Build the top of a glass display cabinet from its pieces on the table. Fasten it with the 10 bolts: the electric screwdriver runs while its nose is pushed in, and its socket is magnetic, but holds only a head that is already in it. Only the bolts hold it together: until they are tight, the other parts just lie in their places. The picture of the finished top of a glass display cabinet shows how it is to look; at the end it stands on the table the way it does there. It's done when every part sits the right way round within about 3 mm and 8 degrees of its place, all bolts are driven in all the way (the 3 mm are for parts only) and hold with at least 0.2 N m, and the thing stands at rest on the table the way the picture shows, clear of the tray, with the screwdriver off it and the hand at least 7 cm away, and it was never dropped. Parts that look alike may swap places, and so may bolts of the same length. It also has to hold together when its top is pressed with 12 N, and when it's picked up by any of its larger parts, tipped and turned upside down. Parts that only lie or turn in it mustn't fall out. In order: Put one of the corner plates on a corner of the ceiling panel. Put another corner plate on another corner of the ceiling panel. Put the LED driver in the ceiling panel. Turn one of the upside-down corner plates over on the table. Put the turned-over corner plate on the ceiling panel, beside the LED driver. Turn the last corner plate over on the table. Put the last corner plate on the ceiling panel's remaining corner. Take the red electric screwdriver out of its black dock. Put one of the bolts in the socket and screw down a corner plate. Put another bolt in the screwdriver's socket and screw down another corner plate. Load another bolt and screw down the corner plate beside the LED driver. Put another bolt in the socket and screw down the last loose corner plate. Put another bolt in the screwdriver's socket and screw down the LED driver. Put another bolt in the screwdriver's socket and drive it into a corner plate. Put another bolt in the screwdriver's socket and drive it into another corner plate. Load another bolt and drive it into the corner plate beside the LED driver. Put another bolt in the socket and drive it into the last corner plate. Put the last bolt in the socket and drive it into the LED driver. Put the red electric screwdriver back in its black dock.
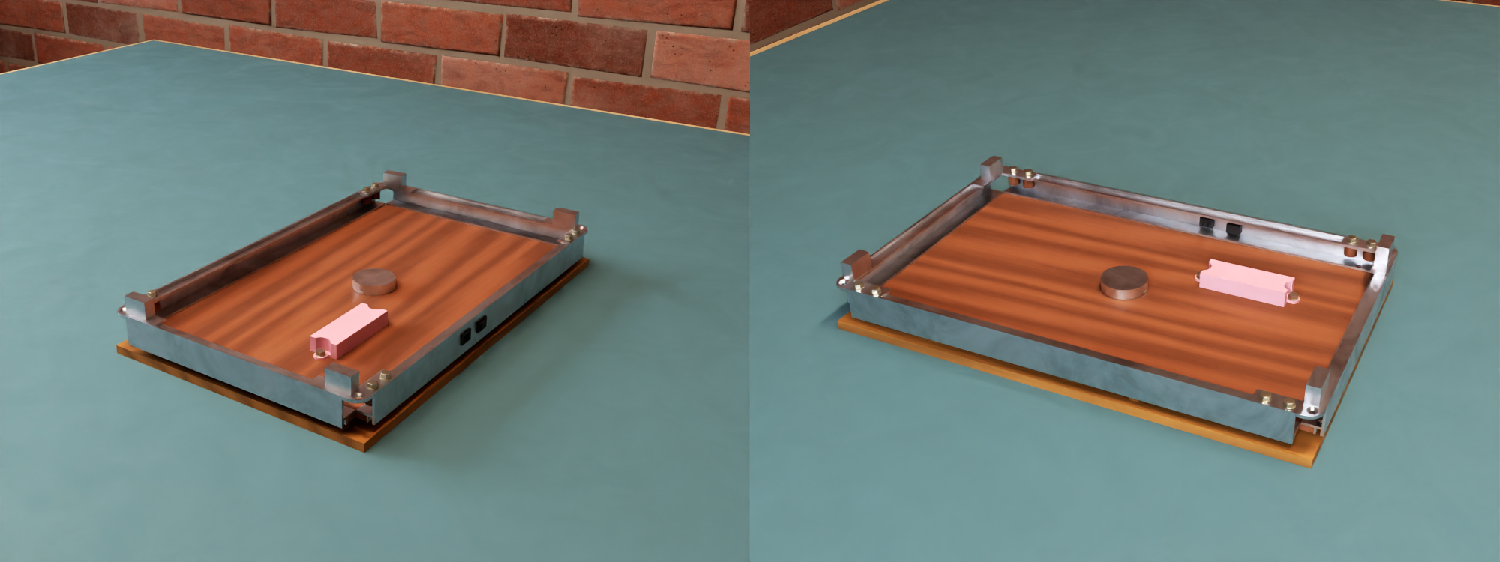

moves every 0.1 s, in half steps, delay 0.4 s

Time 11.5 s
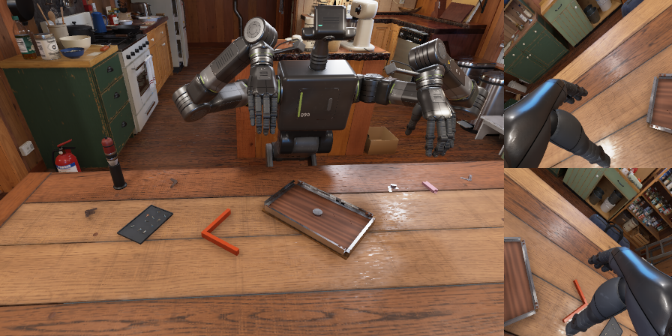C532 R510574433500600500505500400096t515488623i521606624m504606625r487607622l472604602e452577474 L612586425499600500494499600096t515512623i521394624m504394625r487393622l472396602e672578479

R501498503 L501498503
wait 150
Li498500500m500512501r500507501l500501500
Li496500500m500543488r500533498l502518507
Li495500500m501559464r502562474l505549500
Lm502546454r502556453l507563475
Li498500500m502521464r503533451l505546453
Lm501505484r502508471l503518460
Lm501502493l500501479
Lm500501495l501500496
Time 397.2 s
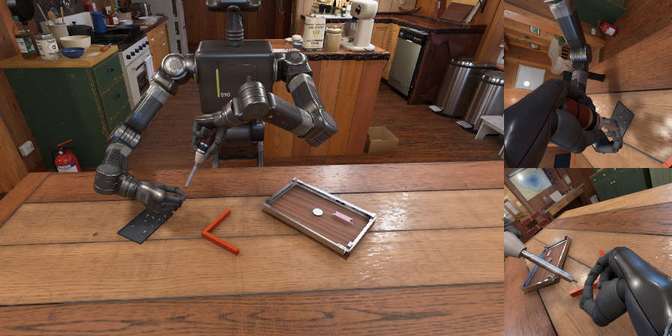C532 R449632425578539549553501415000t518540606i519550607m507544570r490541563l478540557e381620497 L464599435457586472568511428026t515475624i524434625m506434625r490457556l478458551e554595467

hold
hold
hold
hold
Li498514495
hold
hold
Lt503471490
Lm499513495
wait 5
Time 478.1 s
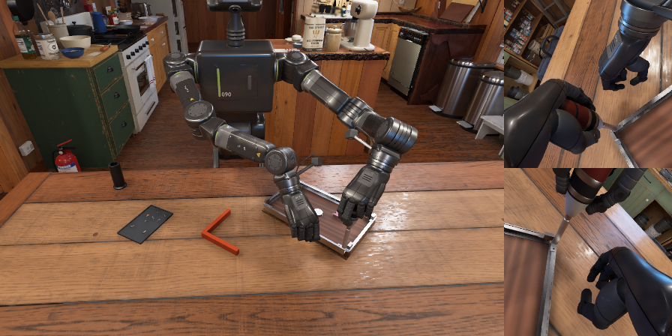C532 R536644396507600504541500409004t518533606i518561607m507543574r490541566l478539560e460588464 L562621390503600503574496567026t514475624i523435625m506434625r490456556l478458551e585589478

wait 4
L499498502
hold
L498496504
hold
L499498502
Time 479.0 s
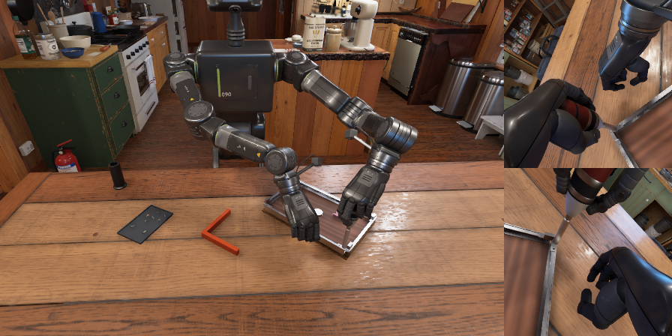C532 R536644396507600504541500409004t518533606i518561607m507543574r490541566l478539560e460588464 L562621390503600503574496567026t514475624i523435625m506434625r490456556l478458551e585589478

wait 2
L496498503
hold
L496500503
L498504504
L498508504
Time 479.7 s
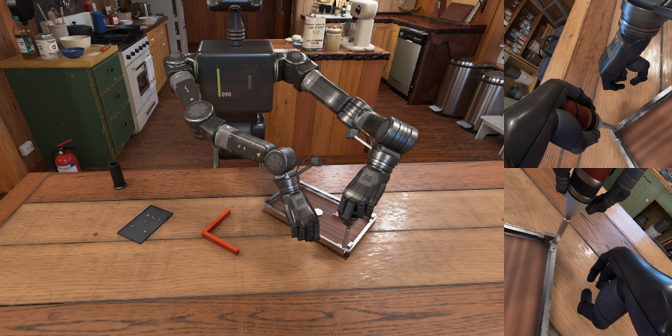C532 R536644396507600504541500409004t518533606i518561607m507543574r490541566l478539560e460588464 L562621390503600503574496567026t514475624i523435625m506434625r490456556l478458551e585588478

L499510502
L499510502
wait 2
L499508502
hold
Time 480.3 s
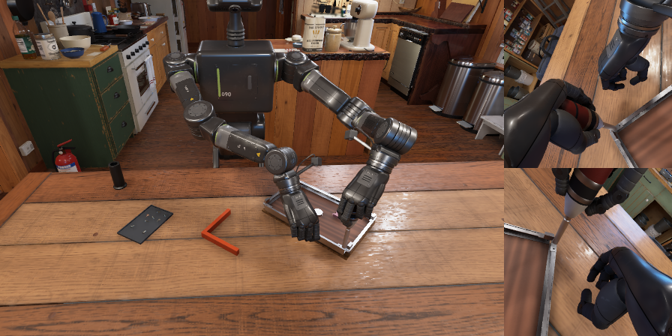C532 R536644396507600504541500409004t518533606i518561607m507543574r490541566l478539560e460588464 L562621390503600503574496567026t514475624i523435625m506434625r490456556l478458551e585589478

L498508504
L498508504
hold
L499508502
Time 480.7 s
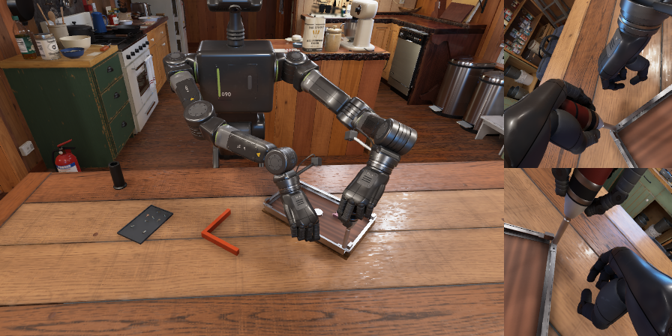C532 R536644396507600504541500409004t518533606i518561607m507543574r490541566l478539560e460588464 L562622390503600503574496567026t514475624i523435625m506434625r490456556l478458551e585589478

hold
L499508502500502500500
L498508504
hold
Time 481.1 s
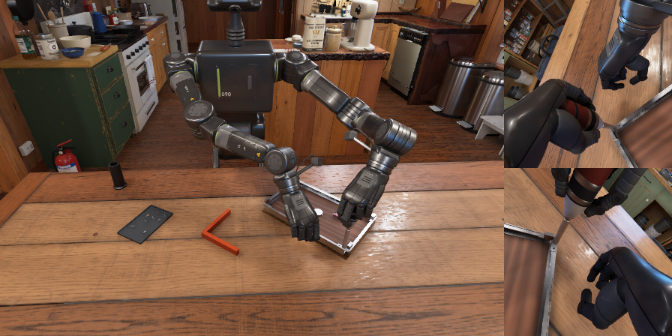C532 R536644396507600504541500409004t518533606i518561607m507543574r490541566l478539560e460588464 L562622390503600503574496567026t514475624i523435625m506434625r490456556l478458551e585589478

hold
L499510502
hold
hold
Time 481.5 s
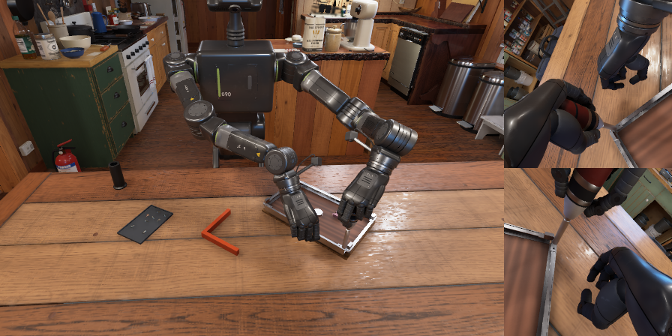C532 R536644396507600504541500409004t518533606i518561607m507543574r490541566l478539560e460588464 L562622390503600503574496567026t514475624i523435625m506434625r490456556l478458551e585589478

hold
hold
L498508504500502500500
hold
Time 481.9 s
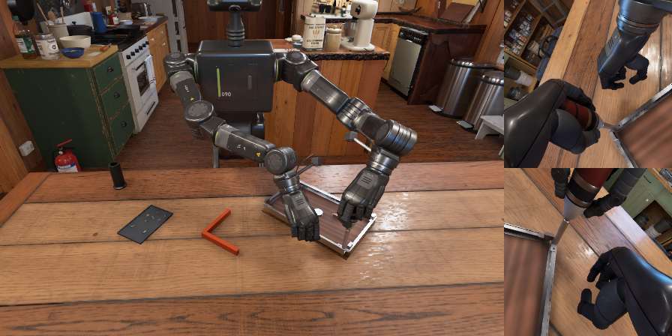C532 R536644396507600504541500409004t518533606i518561607m507543574r490541566l478539560e460588464 L562622390503600503574496567026t514475624i523435625m506434625r490456556l478458551e585589478

hold
L497510501
hold
hold
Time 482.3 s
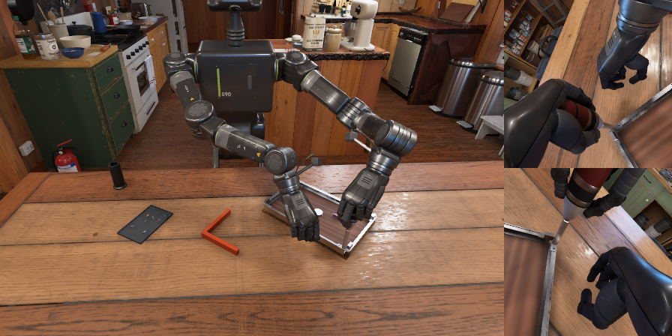C532 R536644396507600504541500409004t518533606i518561607m507543574r490541566l478539560e460588464 L562622390503600503575496566026t514475624i523435625m506434625r490456556l478458551e585589478

hold
hold
L497496501500500500500t496470489i499513496m500509496
L496496503t493470489
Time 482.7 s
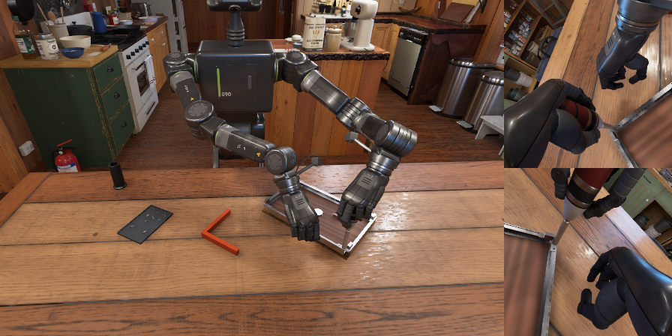C532 R536644396507600504541500409004t518533606i518561607m507543574r490541566l478539560e460588464 L562623390503600503575496566026t514475624i523435625m506435625r490456556l478458551e584589478

Li499512496
hold
hold
hold
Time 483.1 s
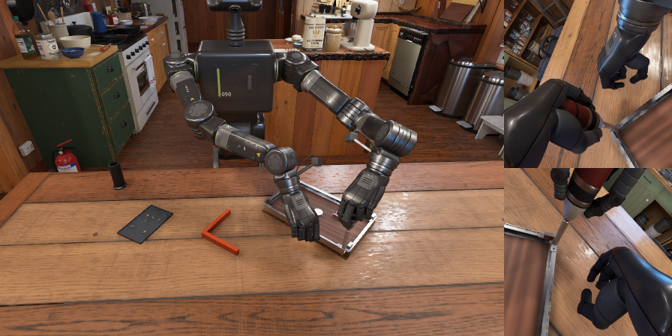C532 R536644396507600504541500409004t518533606i518561607m507543574r490541566l478539560e460588464 L563622390503600502574496567026t517476624i523434625m506435625r490456556l478458551e585589478

Li498511497
L496500503
L498498504
L498496504
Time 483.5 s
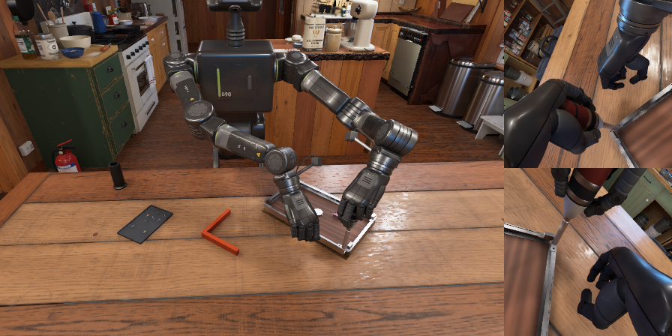C532 R536644396507600504541500409004t518533606i518561607m507543574r490541566l478539560e460588464 L563622390503600503574496567026t515476624i524435625m506435624r490456556l478458551e584589478

hold
L498502504m500511496
L498508504
L498512504
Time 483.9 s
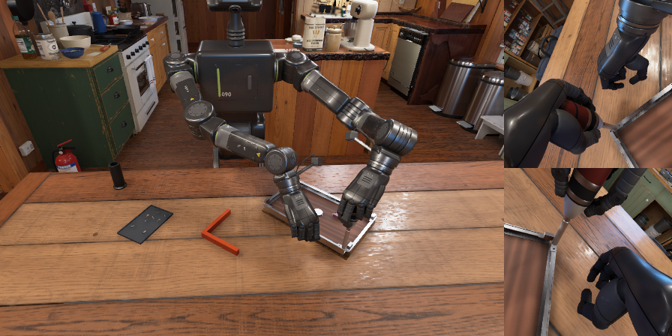C532 R536644396507600504541500409004t518533606i518561607m507543574r490541566l478539560e460588464 L563622390503600503575496567026t515476624i523435625m505435624r490456556l478458551e585589478

hold
hold
Lt495471489i499513496m501510496
L496504503i499512496
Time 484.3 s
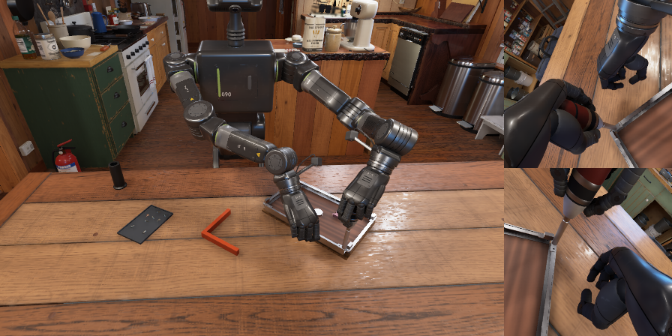C532 R536644396507600504541500409004t518533606i518561607m507543574r490541566l478539560e460588464 L563622390503600502575496567026t515475624i523435625m505435624r490456556l478458551e585590478

L497496501
L497494501i498511497
Li498510497
L499502502
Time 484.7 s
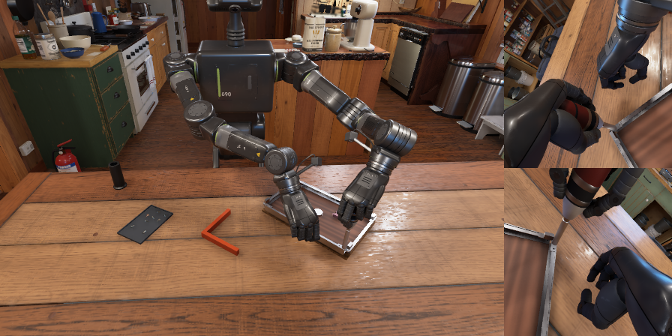C532 R536644396507600504541500409004t518533606i518561607m507543574r490541566l478539560e460588464 L563622390503600502574496567026t515475624i524434625m505435625r490456556l478458551e585590478

L498508504
L498512504
hold
L497508501
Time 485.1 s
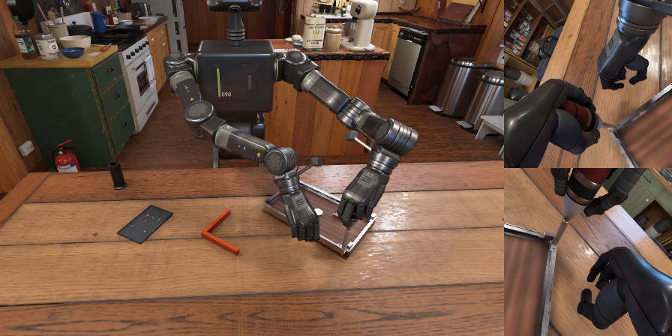C532 R536644396507600504541500409004t518533606i518561607m507543574r490541566l478539560e460588464 L563622390503600503574496567026t514476624i524435625m506435624r490456556l478458551e585589478

Li499512496
L496504503i499511497
L499496502
L499492502
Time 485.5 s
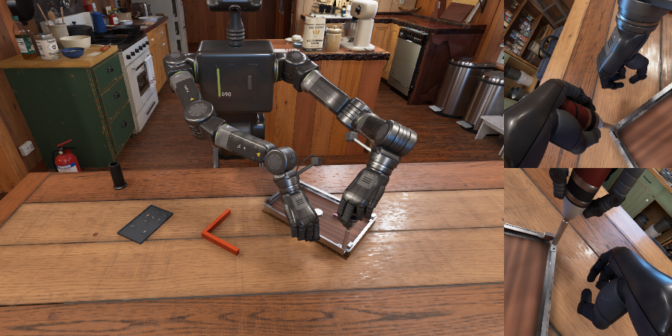C532 R536644396507600504541500409004t518533606i518561607m507543574r490541566l478539560e460588464 L563622390503600502574496567026t517475624i524434625m506435624r490457556l478458551e585590478

hold
L498500504
L498508504
L499512502t500471490
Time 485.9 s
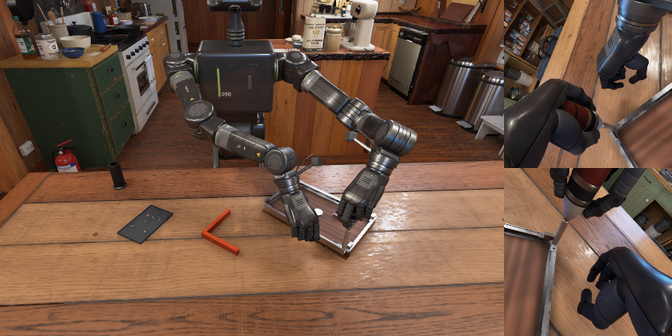C532 R536644396507600504541500409004t518533606i518561607m507543574r490541566l478539560e460588464 L563622390503600502574496567026t514476623i524435625m506435624r490456556l478458551e585589478

hold
hold
Lt496471489i498512496
L496504503
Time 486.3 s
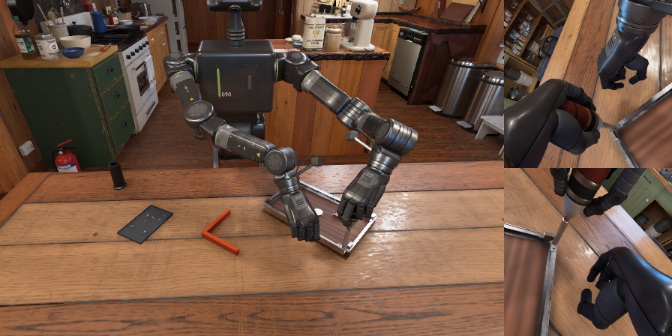C532 R536644396507600504541500409004t518533606i518561607m507543574r490541566l478539560e460588464 L563622390503600502575496567026t514476623i524435625m506434624r490456556l478458551e585590478

L496496503i498511497
L497492501
hold
L497502501
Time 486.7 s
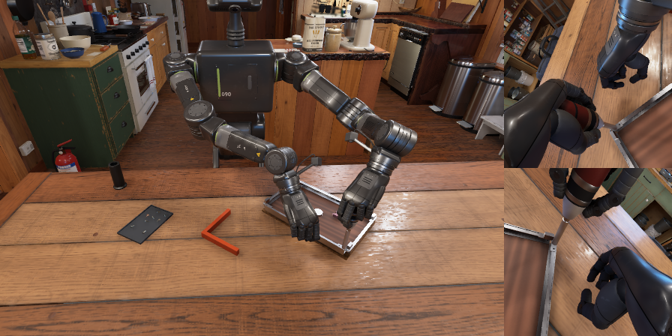C532 R536644396507600504541500409004t518533606i518561607m507543574r490541566l478539560e460588464 L563623390503600502574496567026t515476624i524435625m506435624r490456556l478458551e585590478

L496508503
L498512504
L499510502t499470490
hold
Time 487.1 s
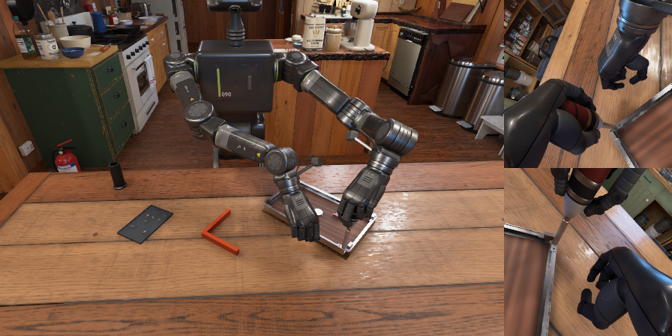C532 R536644396507600504541500409004t518533606i518561607m507543574r490541566l478539560e460588464 L563622390503600503575496567026t514476623i524435625m506435624r490456556l478458551e585589478

hold
L496504503
L497496501
L497490501
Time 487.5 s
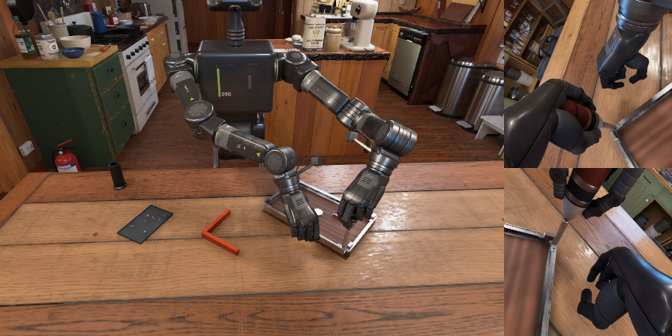C532 R536644396507600504541500409004t518533606i518561607m507543574r490541566l478539560e460588464 L563622390503600502574496567026t517476624i524435625m506435624r490457556l478458551e585590478

hold
L496500503
L498508504
L499510502
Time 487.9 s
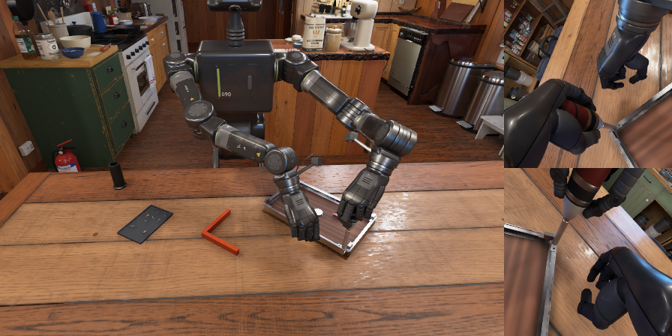C532 R536644396507600504541500409004t518533606i518561607m507543574r490541566l478539560e460588464 L563622390503600503574496567026t514476624i524435625m506435624r490456556l478458551e584589478

L499510502
hold
Li498512496
L497502501
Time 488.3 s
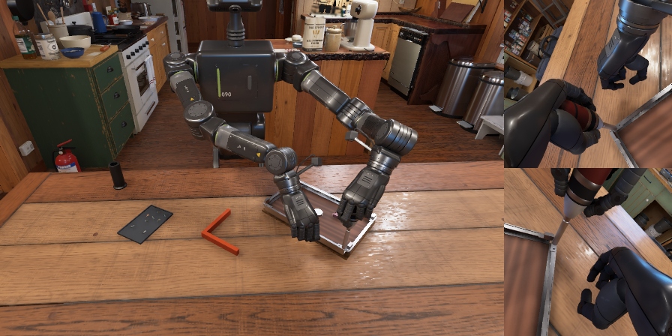C532 R536644396507600504541500409004t518533606i518561607m507543574r490541566l478539560e460588464 L562622390503600503575496567026t514476624i524435625m506435624r490456556l478458551e584589478

L499496502
L499492502
hold
L499500502
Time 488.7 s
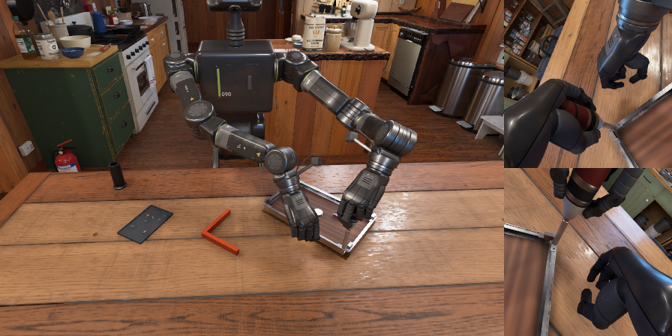C532 R536644396507600504541500409004t518533606i518561607m507543574r490541566l478539560e460588464 L563623390503600502574496567026t515476624i524435625m506435624r490456556l478458551e584590478

L498508504
L496512503
hold
hold
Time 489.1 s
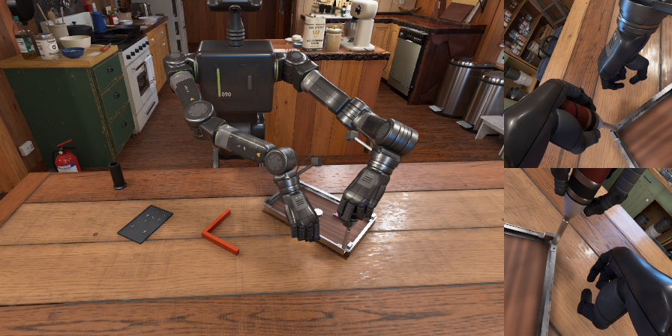C532 R536644396507600504541500409004t518533606i518561607m507543574r490541566l478539560e460588464 L563622390503600503575496567026t515476624i525435625m506435624r490456556l478458551e584589478

hold
L499504502
L499496502
L499492502
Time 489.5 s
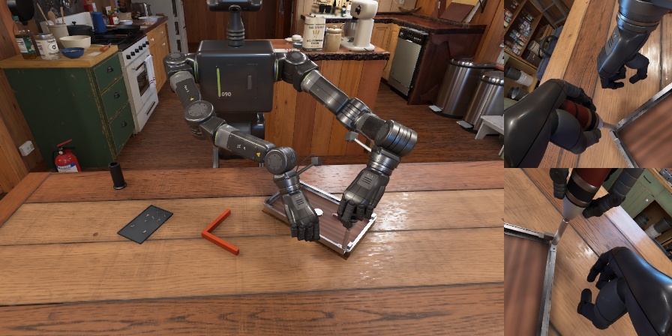C532 R536644396507600504541500409004t518533606i518561607m507543574r490541566l478539560e460588464 L563622390503600502574496567026t517475624i524435625m506435624r490457556l478458551e585590478

hold
L499500502
L498508504
L498512504
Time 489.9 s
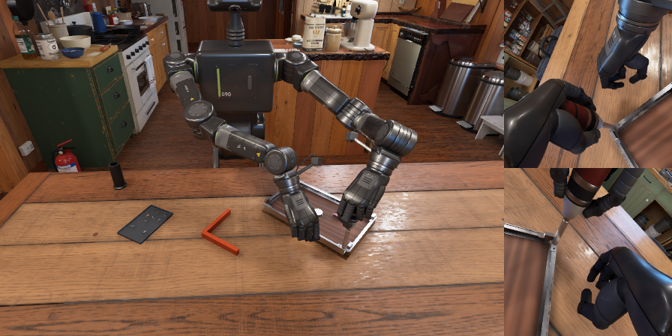C532 R536644396507600504541500409004t518533606i518561607m507543574r490541566l478539560e460588464 L563622390503600503575496567026t515475624i525435625m506434624r490456556l478458551e584590478

hold
hold
hold
L497504501
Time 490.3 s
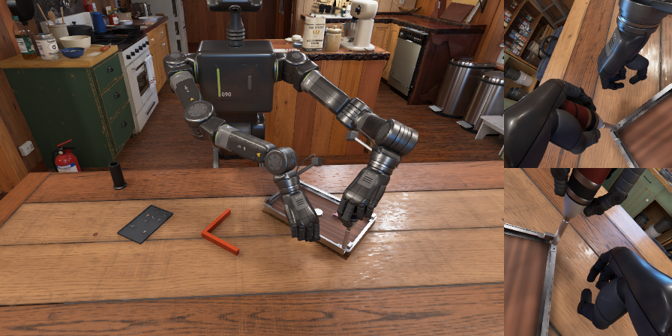C532 R536644396507600504541500409004t518533606i518561607m507543574r490541566l478539560e460588464 L563622390503600503575496567026t515475624i525435625m506434624r490456556l478458551e584590478

L497496501
L498492504
L498494504
L498500504
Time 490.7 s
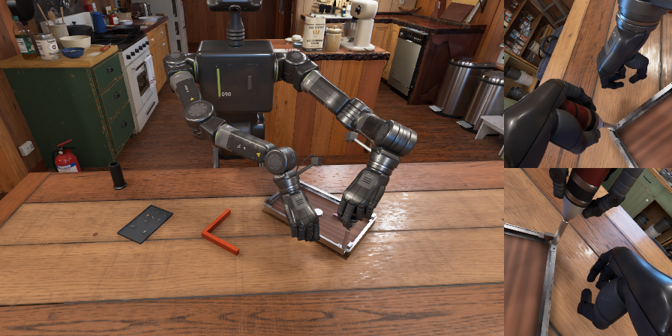C532 R536644396507600504541500409004t518533606i518561607m507543574r490541566l478539560e460588464 L563623390503600502574496567026t515475624i525435625m506434624r490456556l478458551e585590478

L498508504i497512496
L498512504
hold
hold
